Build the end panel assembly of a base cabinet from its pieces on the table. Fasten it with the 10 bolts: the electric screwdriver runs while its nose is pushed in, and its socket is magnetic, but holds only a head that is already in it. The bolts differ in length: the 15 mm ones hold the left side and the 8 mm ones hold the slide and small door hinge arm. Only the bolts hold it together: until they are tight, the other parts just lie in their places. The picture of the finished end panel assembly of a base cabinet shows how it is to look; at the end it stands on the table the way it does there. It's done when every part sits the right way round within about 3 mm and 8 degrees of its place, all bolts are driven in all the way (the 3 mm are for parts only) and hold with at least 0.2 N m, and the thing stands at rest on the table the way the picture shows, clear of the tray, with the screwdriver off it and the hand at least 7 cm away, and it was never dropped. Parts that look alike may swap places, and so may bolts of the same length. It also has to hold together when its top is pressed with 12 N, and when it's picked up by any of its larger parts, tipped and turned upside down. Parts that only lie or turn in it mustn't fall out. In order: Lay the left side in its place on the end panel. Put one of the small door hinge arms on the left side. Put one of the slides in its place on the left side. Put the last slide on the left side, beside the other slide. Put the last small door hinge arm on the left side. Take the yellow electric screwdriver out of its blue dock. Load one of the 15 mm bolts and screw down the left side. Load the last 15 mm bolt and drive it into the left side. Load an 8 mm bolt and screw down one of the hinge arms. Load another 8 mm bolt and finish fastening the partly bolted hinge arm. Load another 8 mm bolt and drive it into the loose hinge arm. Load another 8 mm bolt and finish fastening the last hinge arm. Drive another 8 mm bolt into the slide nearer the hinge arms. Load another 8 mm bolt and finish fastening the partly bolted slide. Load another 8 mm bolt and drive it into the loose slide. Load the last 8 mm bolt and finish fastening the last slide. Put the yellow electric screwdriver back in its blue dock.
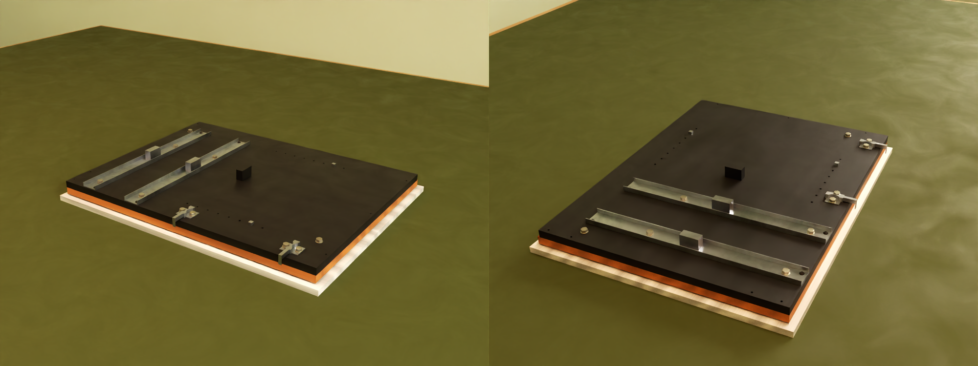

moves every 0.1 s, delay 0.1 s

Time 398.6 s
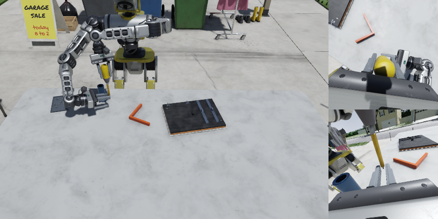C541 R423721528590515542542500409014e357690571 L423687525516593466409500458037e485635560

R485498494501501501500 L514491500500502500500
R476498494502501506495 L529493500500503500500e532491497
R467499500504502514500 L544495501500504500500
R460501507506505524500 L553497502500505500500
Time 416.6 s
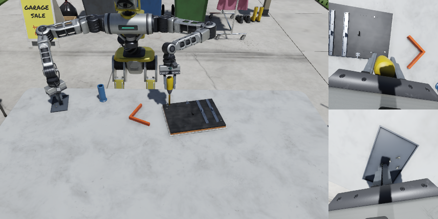C541 R342744541500600500434500425002e320663605 L509707526503593462400500492037e565651590

hold
hold
hold
hold
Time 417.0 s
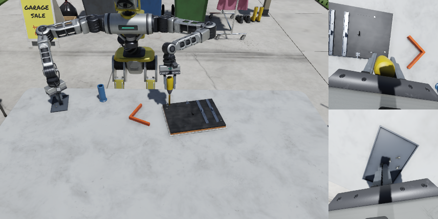C541 R342744541500600500434500425002e320663605 L509707526503593463400500491037e565651590

hold
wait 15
R501500500
R501497499 L500501500
R503490499501499499500 L500497500
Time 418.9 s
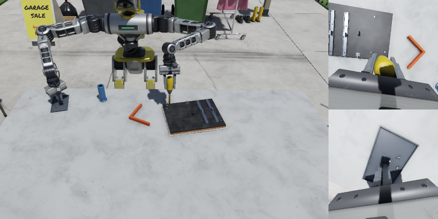C541 R342744541500600500434501425002e320663605 L509707526503593462400500492037e565650590

R507484499502496497500 L499492500
R521482497504491490500 L498486500
R536482494506485482500 L493480501500499500500
R547483493506480476500 L481480500500497500500
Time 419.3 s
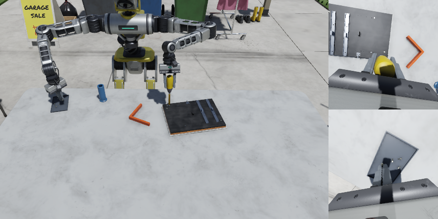C541 R347738541508600504440508420002e320662604 L508704526503593463400500492037e564650590

R553484492505478471500 L467480499500496500500
R555486491504479469500e514508473 L458481499500495500500e472483470
R555487490502480468500 L454482500500494500500
R555486490499481467500 L452483501500493500500
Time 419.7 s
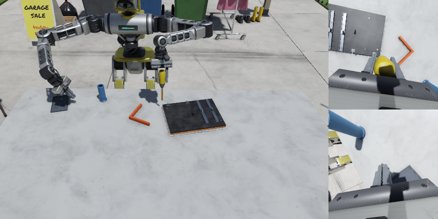C541 R373730537548585522482534408002e328666590 L493695525506593463401500485037e552642577

R555486491497482467500 L450483501500493500500
R554487490495484466500 L452486501500494500500
R554488489494487465500 L455489501500495501500e458487481
R553489488493489465500 L454489500500494501500
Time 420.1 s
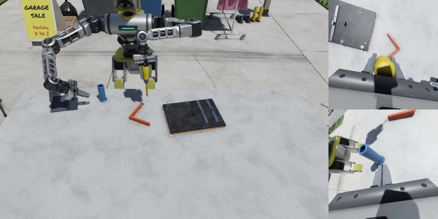C541 R394725533574558534519530407002e336674582 L474689525509593464403500476037e538638567

R551491488492492467500e538528478 L451488500500494500500
R547495490493495473500 L449488499499494500500
R540498493495497482500 L450489498499494500500
R526500495498499491500 L451490499500494501500
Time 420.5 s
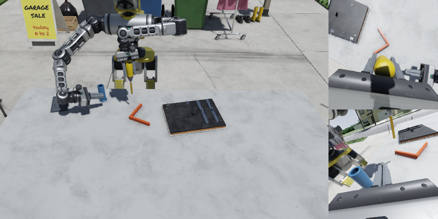C541 R418721528589519541541503409002e355688571 L450684525513593465406500465037e511632559

R513500497499500497500 L454492500500495501500
R505500499 L461497501499496500500
L468501500
L475503499
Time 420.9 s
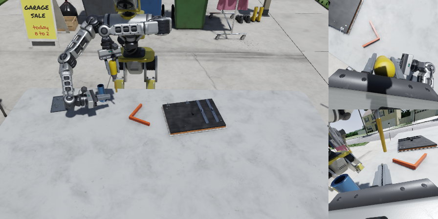C541 R424720527590515541542500409002e358689570 L433681525515593467409500459037e495632559

L480503498
L487502499
L493500500
hold
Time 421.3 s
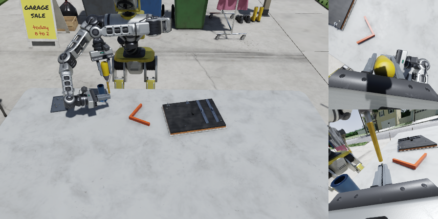C541 R424721527590515541542500409002e358689570 L423683524515593466409500459037e485633560

hold
hold
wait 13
L501500500
L501502500
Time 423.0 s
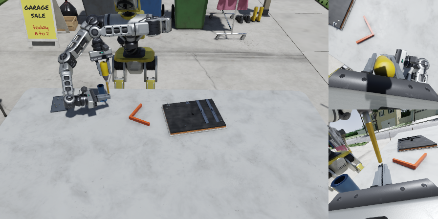C541 R424721527590515541542500409002e358689570 L423683524515593466409500459037e485633560

L502504500
L502505500
L501505500
L500505500
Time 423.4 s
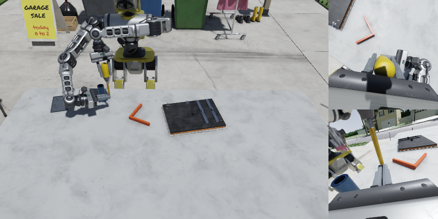C541 R424721527590516541542500409002e358689570 L424685524515593466409500459037e486634560

L500505500
L501506499
L501506499
L500505500
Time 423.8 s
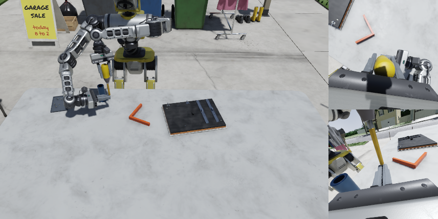C541 R424721527590516541541500409002e358689570 L424687524515593467409500459037e486635559

hold
L500503500500500500500
hold
hold
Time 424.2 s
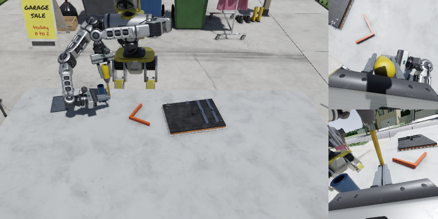C541 R423721527590516541541500409002e357689570 L424687524515593467409500458037e486635559

hold
hold
hold
hold
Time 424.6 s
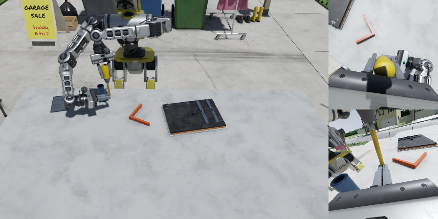C541 R423721527590516541541500409002e357689570 L424687524515593467409500458037e486635559

hold
hold
hold
hold
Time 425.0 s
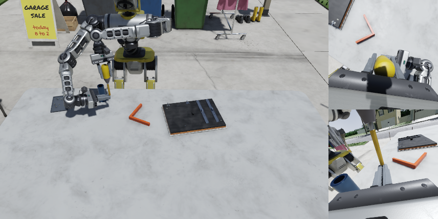C541 R423721527590516541541500409002e357689570 L424687524515593467409500458037e486635559

R500497500500500499515
R500498500500500499512
hold
L499503501
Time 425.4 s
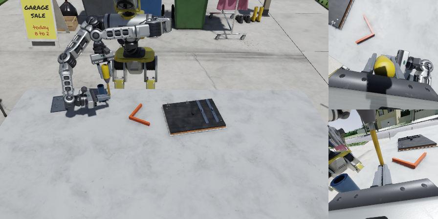C541 R423721527590516541541500409002e357689570 L424687524515593467409500458037e486635559

hold
L499503501
hold
L500497500
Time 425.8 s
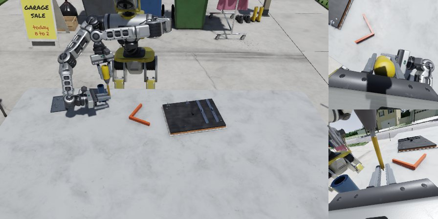C541 R424720527590515541541499409014e357689570 L424688524515593467409500459037e486636559

L499495501
R498501500 L500493501
R496500499 L501492501
R490499497 L508492500500499500500
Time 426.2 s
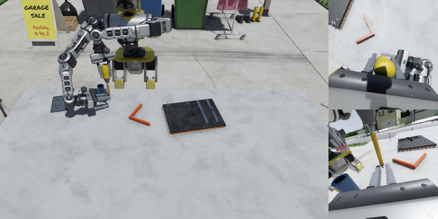C541 R423720526590515541541500409014e358689570 L424686524515593467409500459037e486635560

R483498494499500501496 L520493500500498500500
R473499496493498504500 L534494501500497500500
R464502502483496508500 L545496502500496500500
R458505508475494512500 L551497503500495500500
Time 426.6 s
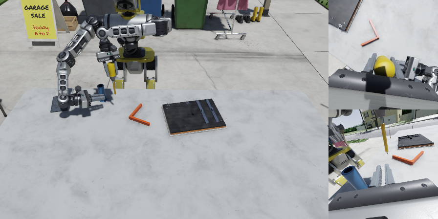C541 R414720525588522541543494410010e356687570 L435684524516593467410500456037e494633559

R457507513470492515500 L553498504500495499500
R455508513467488517500e460474524 L554499504500495499500
R452509512467484519500 L555500503501495500500
R450509510468481520500 L555501503501495500500
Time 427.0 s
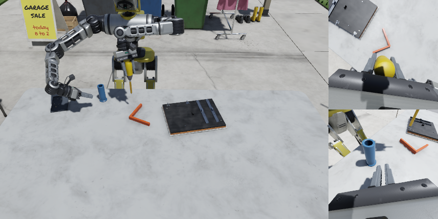C541 R394724530573559534560467428010e340678579 L458683526519593468414500449037e516632560

R450509510470479521500 L553502504500495499500e545501516
R451510511473477522500 L552503504500495499500
R452510511477477522500 L552503503500495500500
R451512512480476523500 L553505504501495500500
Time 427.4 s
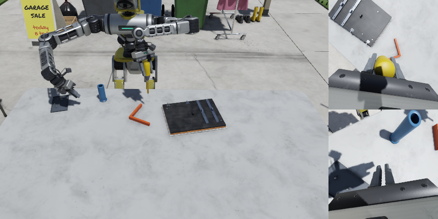C541 R369729535535592517592470474010e326668593 L485685528521593470418499442037e541635570

R448514513482474524500 L553508504500495500500
R450513513486478521500 L553509504500495499500
R456509512491485515500 L552509504500495499500
R469506509496492509500 L554509504500495500500e531512534
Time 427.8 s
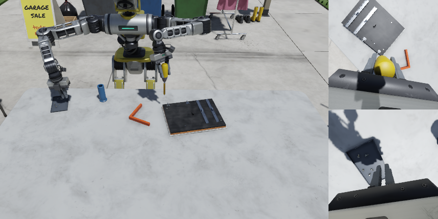C541 R348734541503600502600497509010e320665605 L509689529524593471423500436037e558641583

R483504505 L557510503500495500500
R493502502 L555511502500496500500
R497501501500500500500 L549513502501496500500
L536514502500496499500
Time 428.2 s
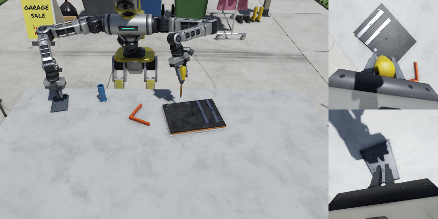C541 R343735542500600501599500512010e319664608 L532695531525593473427500431037e568648598

R500500500 L520515502
L507512501
L501506500
L499502500
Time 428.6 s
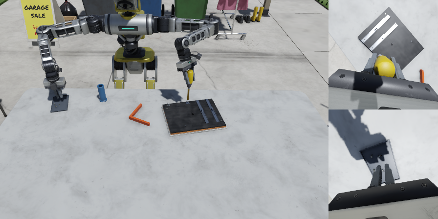C541 R343735542500600501599500512010e319664608 L538700531526593473429500430037e570650601

hold
hold
hold
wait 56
R500500500500503500500 L499499500
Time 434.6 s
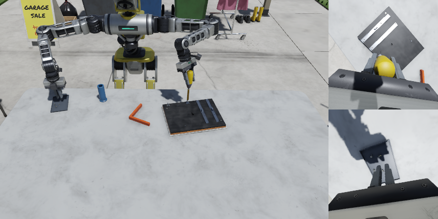C541 R343735542500600501599500512010e319664608 L538700531526593473429500430037e570650601

R500499500500508500500 L498501500
R500499501500517500500 L497503500
R501499502500528500500 L496506500
R501498502500536500500 L497507500
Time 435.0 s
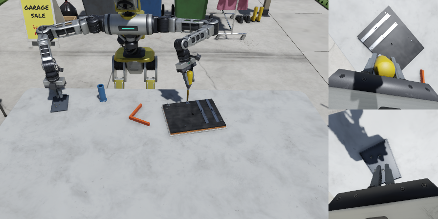C541 R343735542500600501600500492010e319664608 L537702531526593473429500430037e570651600

R501498502500538500500 L498507501
R501499502500539500500 L499506501
R501499502500539500500 L499504500
R501499502500539500500
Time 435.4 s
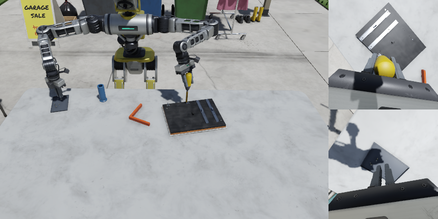C541 R344734543500600501583501445010e319665608 L536704531526593473429500430037e570651600

R501499502500541500500e499496501
R501499502500542500500 L500502500500500501500
R501498501500540500500
R501499501500539500500 L500502500
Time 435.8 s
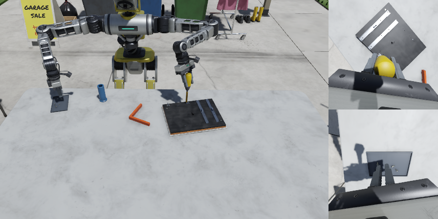C541 R345734544500600501528501404010e319664609 L536705531526593473429500430037e570651600

R501500502500539500500
R501500502500539500500
R501499501500539500500
R501499501500538500500
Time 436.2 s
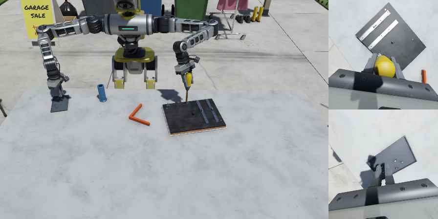C541 R345734544500600501477501403010e319664609 L536705531526593473429500430037e570651600

R501500502500538500500
R501500502500539500500
R501500501500539500500
R501500501500539500500
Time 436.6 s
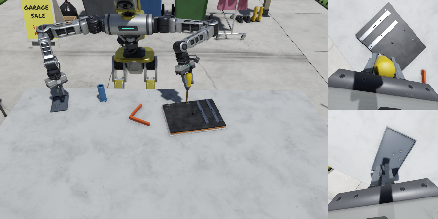C541 R345733545500600501422501438010e319664610 L536705531526593473429500430037e570651600

R502500502500539500500
R502500502500538500500
R501500502500538500500
R501501502500539500500e499496501
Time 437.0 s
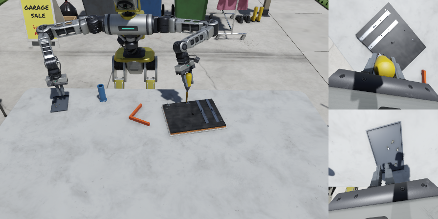C541 R346733545500600501401500484010e318664611 L536705531526593473429500430037e570651600

R501501502500539500500 Le500497500
R501500502500539500500e500499501
R500501502500539500500
R500501502500539500500
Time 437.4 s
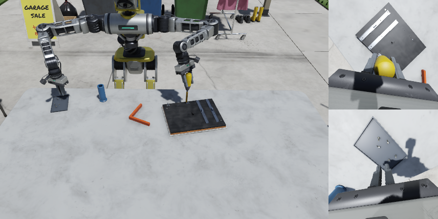C541 R346733546500600500409500542010e318663611 L536705531526593473429500430037e570651600

R501500501500541500500
R502501501500542500500
R502501501500540500500
R502501502500534500500
